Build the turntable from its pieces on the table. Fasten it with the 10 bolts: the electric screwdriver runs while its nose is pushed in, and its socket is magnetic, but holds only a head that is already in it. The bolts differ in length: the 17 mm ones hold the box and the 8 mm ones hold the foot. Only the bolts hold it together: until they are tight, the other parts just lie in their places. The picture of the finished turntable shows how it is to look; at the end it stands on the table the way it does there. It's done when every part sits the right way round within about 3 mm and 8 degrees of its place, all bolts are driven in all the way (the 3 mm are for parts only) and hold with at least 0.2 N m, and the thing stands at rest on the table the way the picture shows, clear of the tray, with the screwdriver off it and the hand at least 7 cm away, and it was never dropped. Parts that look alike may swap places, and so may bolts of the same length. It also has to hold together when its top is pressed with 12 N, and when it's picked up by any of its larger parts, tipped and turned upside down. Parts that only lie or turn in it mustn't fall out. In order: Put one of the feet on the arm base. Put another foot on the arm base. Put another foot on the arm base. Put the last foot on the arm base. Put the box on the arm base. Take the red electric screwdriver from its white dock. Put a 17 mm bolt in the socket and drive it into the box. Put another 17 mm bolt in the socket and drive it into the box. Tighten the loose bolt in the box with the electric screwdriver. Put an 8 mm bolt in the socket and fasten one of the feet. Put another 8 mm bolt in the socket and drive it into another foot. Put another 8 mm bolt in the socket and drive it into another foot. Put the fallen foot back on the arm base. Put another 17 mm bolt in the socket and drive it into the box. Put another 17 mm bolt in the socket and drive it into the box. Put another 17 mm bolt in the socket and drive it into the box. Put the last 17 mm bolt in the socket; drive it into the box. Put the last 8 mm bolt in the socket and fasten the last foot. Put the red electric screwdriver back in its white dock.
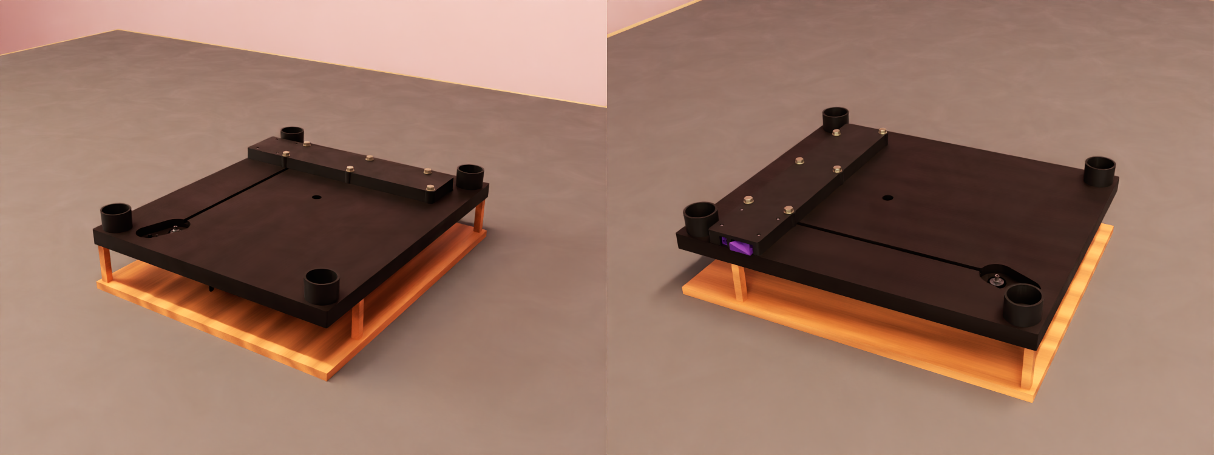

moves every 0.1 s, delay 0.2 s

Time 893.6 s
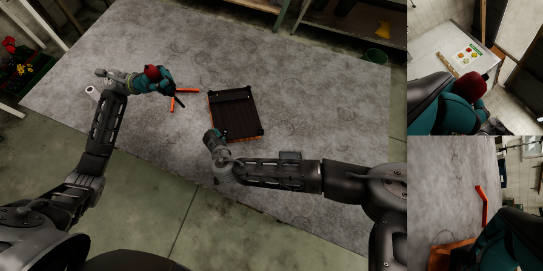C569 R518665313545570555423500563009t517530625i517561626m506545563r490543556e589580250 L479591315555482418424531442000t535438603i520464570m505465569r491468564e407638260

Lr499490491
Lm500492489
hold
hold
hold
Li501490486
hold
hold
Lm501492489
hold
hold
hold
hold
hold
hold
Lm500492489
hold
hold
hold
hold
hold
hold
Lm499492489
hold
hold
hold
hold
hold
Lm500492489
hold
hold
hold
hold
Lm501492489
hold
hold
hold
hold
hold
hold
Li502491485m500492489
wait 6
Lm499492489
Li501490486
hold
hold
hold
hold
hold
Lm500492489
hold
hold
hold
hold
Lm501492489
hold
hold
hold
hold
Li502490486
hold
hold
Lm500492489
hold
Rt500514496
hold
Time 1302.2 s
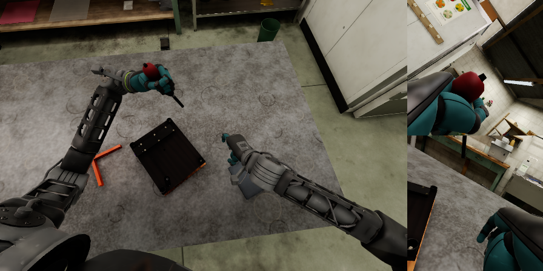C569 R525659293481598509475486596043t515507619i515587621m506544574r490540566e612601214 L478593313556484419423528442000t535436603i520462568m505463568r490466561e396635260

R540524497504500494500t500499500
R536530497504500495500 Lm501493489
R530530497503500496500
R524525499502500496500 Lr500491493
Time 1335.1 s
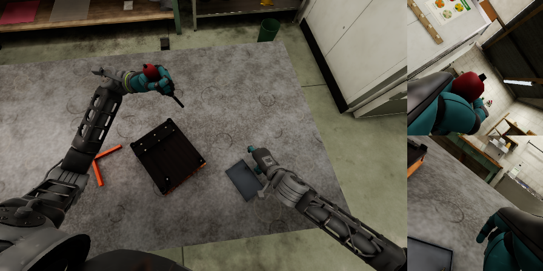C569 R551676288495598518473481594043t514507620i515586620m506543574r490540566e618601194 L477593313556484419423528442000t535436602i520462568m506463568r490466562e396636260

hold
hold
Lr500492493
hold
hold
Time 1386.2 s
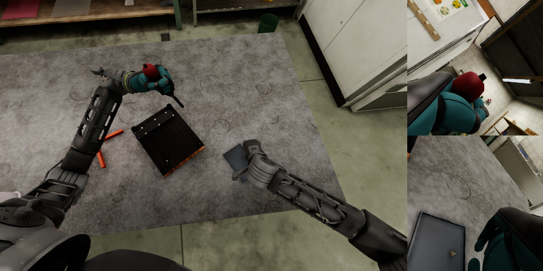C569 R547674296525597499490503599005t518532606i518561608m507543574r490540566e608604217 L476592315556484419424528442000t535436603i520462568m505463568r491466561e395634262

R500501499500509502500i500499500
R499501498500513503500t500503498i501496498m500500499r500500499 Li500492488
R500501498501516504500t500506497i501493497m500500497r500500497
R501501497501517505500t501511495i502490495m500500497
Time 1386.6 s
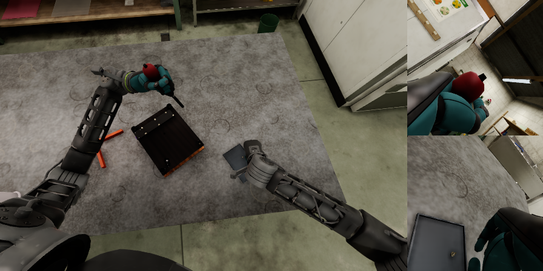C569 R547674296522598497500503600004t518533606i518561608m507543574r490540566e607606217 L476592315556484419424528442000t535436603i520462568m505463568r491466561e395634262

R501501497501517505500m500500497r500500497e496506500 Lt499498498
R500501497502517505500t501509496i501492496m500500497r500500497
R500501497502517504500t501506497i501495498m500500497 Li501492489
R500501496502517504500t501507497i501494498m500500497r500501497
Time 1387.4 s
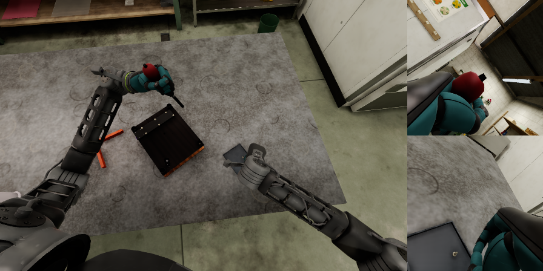C569 R546675293505600495548502588000t518541605i519552606m507544566r490541558e603613216 L476592315556484419424528442000t535436602i520462568m505463568r491466561e395634262

R499501497503517503500t502514491m500501498 Lt499498499
R500501496504517503500t502515491m500501499r500501499 Lt499499499
R499500496504516503500 Lt500499500
R499501496503513502500t502515490
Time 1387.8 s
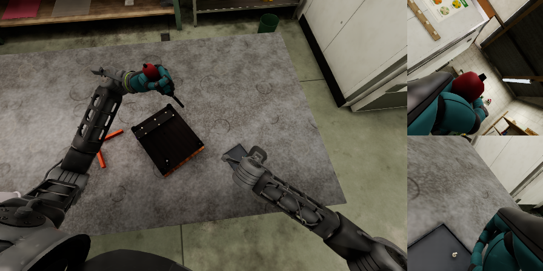C569 R546675291500600499569501573000t518542605i519552606m507545563r490542556e600617215 L476591315556484419424528442000t535435602i520462568m505463568r490466562e395634262

R500501498502509501500t502515490i503486491
R500501499501505501500 Lr499492493
hold
Rt502516490
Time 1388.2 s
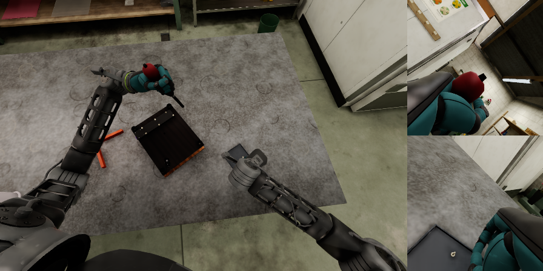C569 R546676290497600504580500560000t518542606i519552607m507545563r490543556e597620214 L476591315556484419424528442000t535436603i520462568m505463568r490466562e395634262

hold
hold
Rt502516489i503485490
Li501492489
hold
hold
hold
hold
Lm501493490
hold
hold
hold
Lm500493490
hold
hold
Lr500491493
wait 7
Li500491489m500493490
hold
R500503501
R500512502 Lr499492493
R500519502e497502501 Lt499498498i501492489
R500519501
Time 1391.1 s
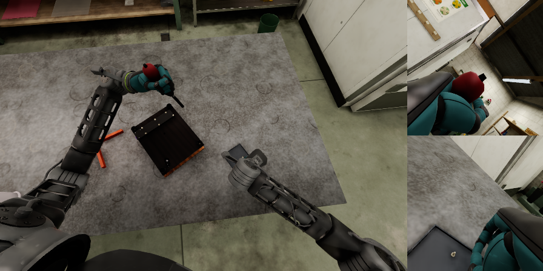C569 R546676290497600504581500559000t518542606i519552607m507545563r490543556e597621214 L476591315556484419424528442000t535436603i519462568m505463568r491466562e395634262

R498512505
R488502519 Lt499498499
R481494528500500499500 Li502492489
R486491520
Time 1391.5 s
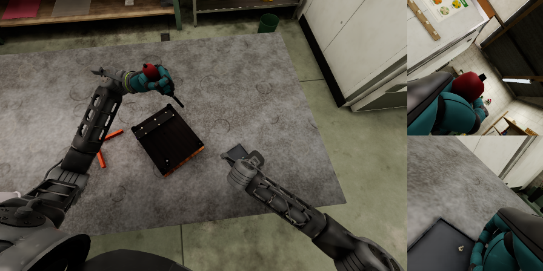C569 R545683291497600504581500559000t518542606i519552607m507545563r490543556e595622215 L476592315556484419424528442000t535435602i520462568m505463568r490466561e395634262

R496490505i503486490
R504489494t502510493i502491494m500499503r500499503 Lt499499499
R507489489t500498499i500502499m500499506r500499505
R509492486t500492501i499508501m499499509r500497507e514494489 Lt500499500
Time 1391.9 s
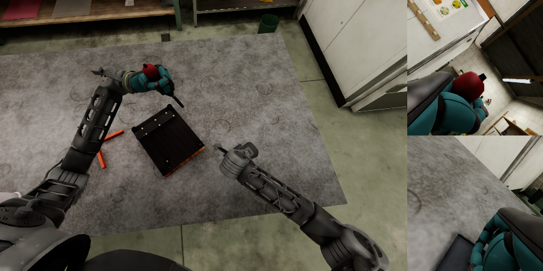C568 R540680299498600504581500559000t518542606i519552607m507545563r490543556e589623221 L476591315556484419424528442000t535436602i520462568m505463568r491466561e395634262

R512495484t500491501i499509501r500498507
R512497485i499507501m500500505r500499505
R508499488
R503500495
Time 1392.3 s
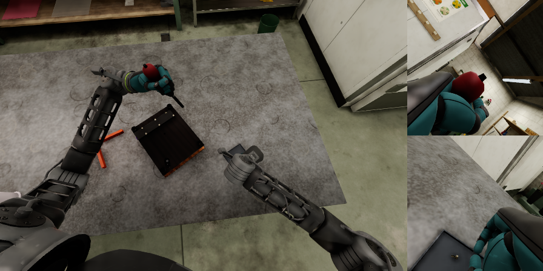C569 R544677293498600504581499559000t518536606i519558608m506543572r490540563e595621217 L476592315556484419424528442000t535436603i520462568m505463568r491466561e395634262

Rm500500501
R500500501
hold
hold
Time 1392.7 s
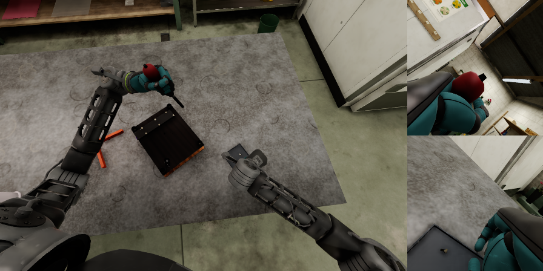C569 R546677290498600504581500559005t518533607i518562608m506543574r490540566e597621214 L476592315556484419424528442000t535436603i520462568m505463568r491466561e395634262

hold
hold
hold
Li501492488
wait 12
Li501491489
hold
hold
hold
Lt499498499
Lt499498498
hold
Lt499499499
hold
hold
Lr500491494
hold
hold
hold
hold
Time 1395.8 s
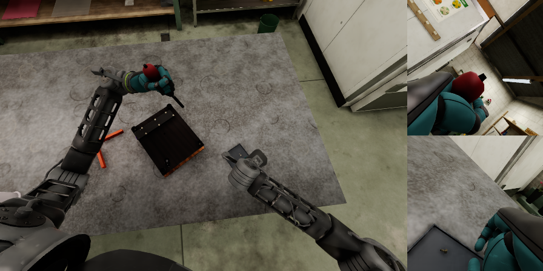C569 R546677290498600504581500559005t518533607i518562608m506543574r490540566e597621214 L476592315556484419424528442000t535436602i520462568m505463568r491466562e395634262

Lm499493490
Lr499492493
hold
Lm500493490
hold
Lt499498499
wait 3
Lt500499500m501493490
hold
hold
R500498500500498500500
R499493501500495501500
R499487502500490501500
R499481503501486501500
R499478503501483501500
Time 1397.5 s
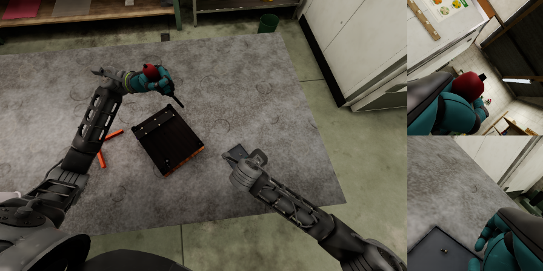C569 R546675290496600504577500563005t518533607i518562608m506543574r490540566e598620214 L476592315556484419424528442000t535436603i520462568m506463568r491466562e395634262

R498477503501481501500e518481497
R497479504501481501500 Lm500493490
R498481504500481501500
R498484503500481501500
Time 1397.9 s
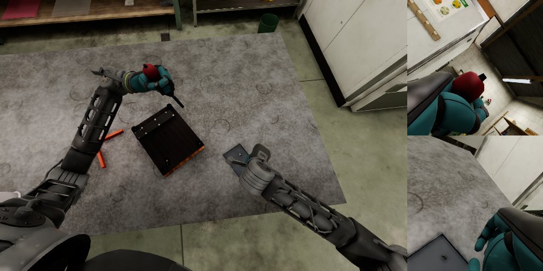C569 R545665292495600504558500581005t518533607i518562608m506543574r490540566e604614212 L476592315556484419424528442000t535436603i520462568m506463568r491466562e395634262

R499488503500481502500
R499491503500482502500 Lt499498499
R499493504500482502500 Lt499498498
R498496504500481502500 Lt499498499
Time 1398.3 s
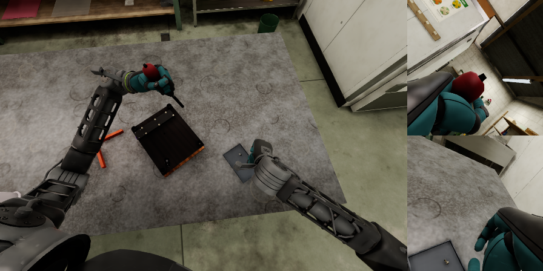C569 R544659293492600502533501594005t518533607i518562608m506543574r490540566e610607210 L476591315556484419424528442000t535436603i520462568m506463568r491466562e395634262

R498498504500481501500e508487497
R498499504500482501500
R497500504500482502500
R497500504500481502500 Li501492488
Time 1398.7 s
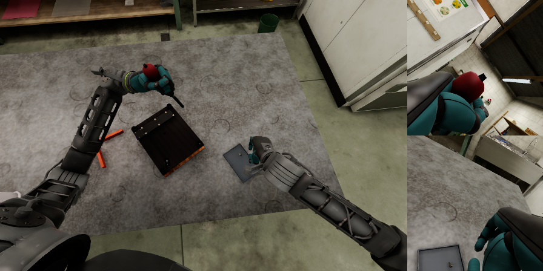C569 R543657294490600499506501600005t518533607i518562608m506543574r490540566e613602208 L476592315556484419424528442000t535436603i520462568m506463568r491466562e395634262

R497500504500481501500
R498500504500482501500
R498500503499482501500
R498499504499481501500
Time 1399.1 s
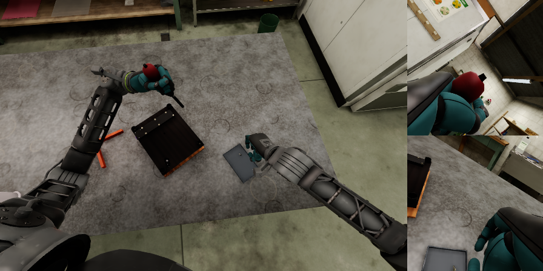C569 R542658296489599496478502598005t518533607i518562608m506543574r490540566e615598208 L476592315556484419424528442000t535436603i520462568m506463568r491466562e395634262

R498499505499481502500
R498499505499481502500
R498500504499481501500e498492512
R498500504500481501500
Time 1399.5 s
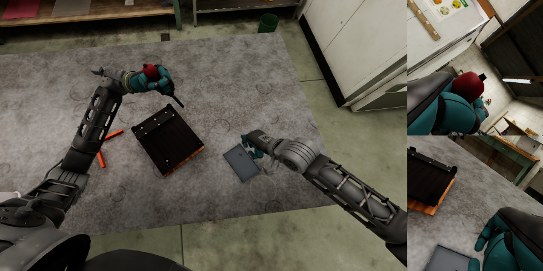C569 R541657297489599491452502588005t518533607i518562608m506543574r490540566e615595211 L476592315556484419424528442000t535436603i520462568m506463568r491466562e395634262

R498500505500481501500 Lr499492493
R498501504499481500500 L500500500
R498500504499482500500
R498500504499482501500 Li502492489
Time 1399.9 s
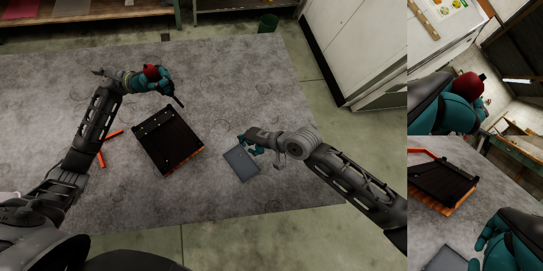C569 R540658299491599488429502571005t518533607i518562608m506543574r490540566e614593216 L476592315556484419424528442000t535436603i520462568m506463568r490466561e395634262

R498500504499481501500
R498500503499481500500
R497500503499481500500
R497500504499481500500
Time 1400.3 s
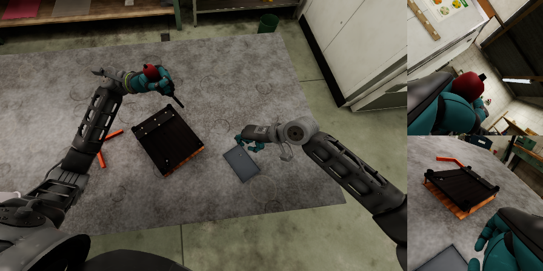C569 R539658300494598484413503549005t518533607i518562608m506543574r490540566e610594222 L476592315556484419424528442000t535436603i520462568m506463568r490466561e395634262

R498500504498481500500
R498500504498482500500
R497501504499482500500e485498520 Li501492489
R496503504499481499500
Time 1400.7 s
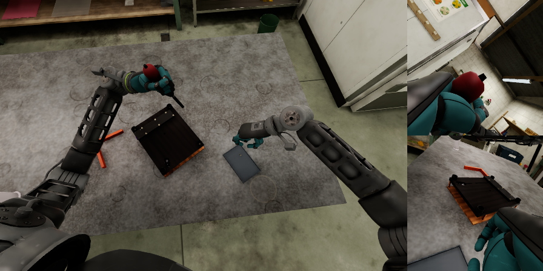C569 R539658301498598480403503522005t518533607i518562608m506543574r490540566e605596230 L476592315556484419424528442000t535436603i520462568m506463568r490466561e395634262

R497506504499481499500 Lr500491493
R497510504499481500500
R497513504499482500500
R496517504499482499500
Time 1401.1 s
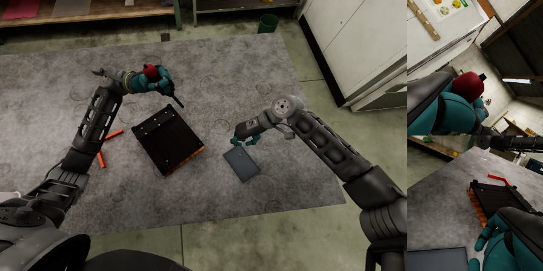C569 R538660303504598479400503494005t518533607i518562608m506543574r490540566e598596238 L476592315556484419424528442000t535436603i520462568m506463568r491466561e395634262

R496521503499481499500
R496523502499481499500
R496524503499481499500 Lm499493490
R497522503499483499500
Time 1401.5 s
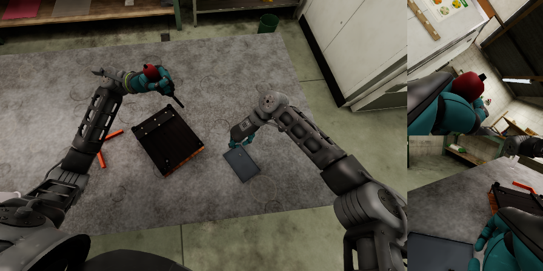C569 R536668304510597479406503467005t518533607i518562608m506543574r490540566e587598246 L476592315556484419424528442000t535436603i520462568m506463568r491466561e395634262

R498518503500486499500
R499513502500490499500 Lm500493490
R500507501500494499500
hold
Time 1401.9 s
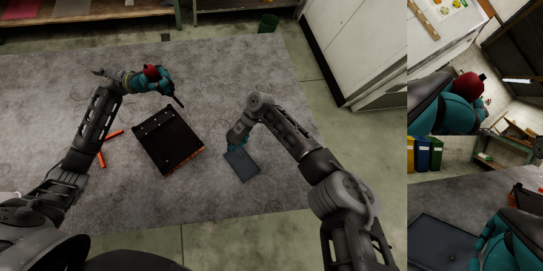C569 R536676305516597481416503446005t518533607i518562608m506543574r490540566e575601252 L476592315556484419424528442000t535436603i520462568m505463568r491466561e395634262

hold
hold
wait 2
Li501491489m501493490r499492493
hold
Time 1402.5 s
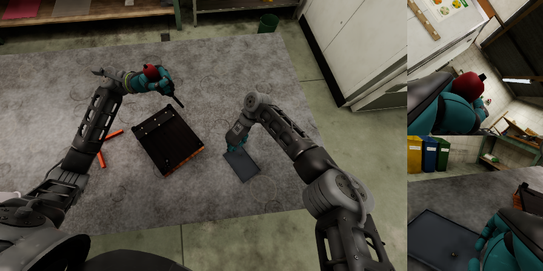C569 R536677306517597482418504443005t518533607i518562608m506543574r490540566e572601253 L476592315556484419424528442000t535436603i520462568m506463568r491466561e395634262

hold
hold
hold
hold
Lm500493490
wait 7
Lr499491494
hold
hold
hold
hold
hold
Li501492488r499492493
hold
hold
R500500500
R502502497
R505506492500499500500
R509510488500498500500e512502494
R510513486500497500500
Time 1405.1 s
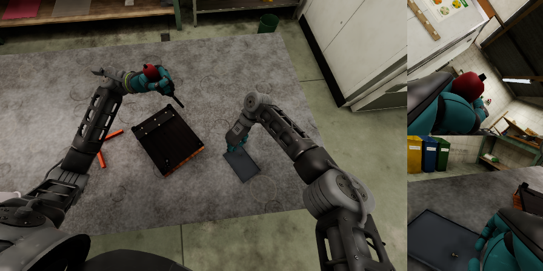C569 R536677305517597482418504443005t518533607i518562608m506543574r490540566e572601253 L476592315556484419424528442000t535436603i520462568m506463568r490466562e395634262

R508513489 Lr500491493
R503512493
R500509497
R499506500
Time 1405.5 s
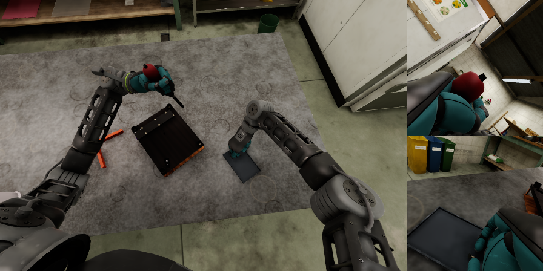C569 R540682300518597483420504440005t518533607i518562608m506543574r490540566e577603250 L476592315556484419424528442000t535436603i520462568m506463568r490466562e395634262

R500503501500499500500
hold
R500502501500500500500t499499500 Lm499493490
hold
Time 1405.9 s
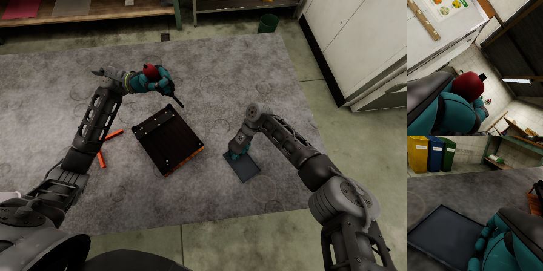C569 R540685299518597483420504440005t518533606i518561607m506543574r490540566e576604249 L476592315556484419424528442000t535436603i520462568m506463568r491466562e395634262

hold
Ri499501501 Lm500493490
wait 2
Ri500500501
Rt500502499i500498500m500500498r500500498
Rm500500497r500500497
Rt500502499m500500497r500500497 Lm501493490r499492493
Rt500502500i500499500m500500497r500500497
R501501500m500500497
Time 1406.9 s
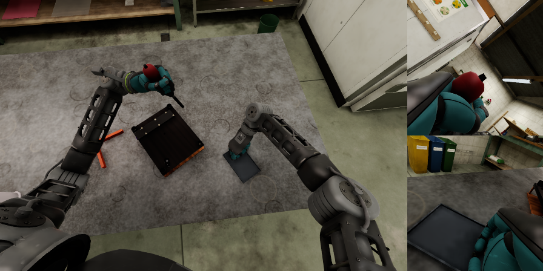C569 R539685299517597483420503440003t518534605i518560607m507543572r490540564e576604249 L476592315556484419424528442000t535436603i520462568m505463568r491466562e395634262

R500500500m500500497r500501498
Rt500501500m500501498
Ri500499501r500501499
Rt500501500
Ri500499500
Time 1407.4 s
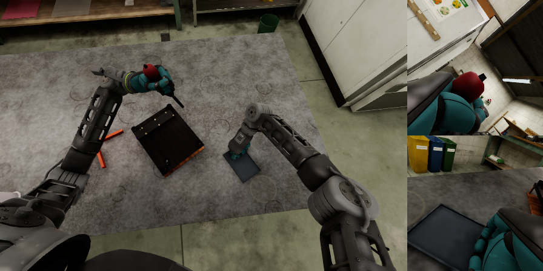C569 R539685299518597482420504440000t518536606i518558607m507544568r490541560e576604249 L476592315556484419424528442000t535436603i520462568m506463568r490466561e395634262

Rt500502500i500499500
Ri500499500
Ri500499500 Li502492489m500493490
Ri500499500
Ri500499500
R501501500t500501499i500499500
Ri500499500
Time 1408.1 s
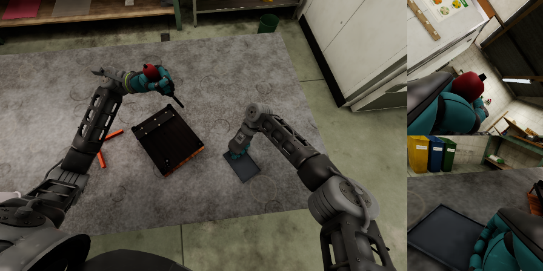C569 R539685299518597483420504440000t518538606i519557607m507544568r490541560e576604249 L476592315556484419424528442000t535436603i520462568m506463568r491466561e395634262

hold
R500501500
R500501501 Li501491489
hold
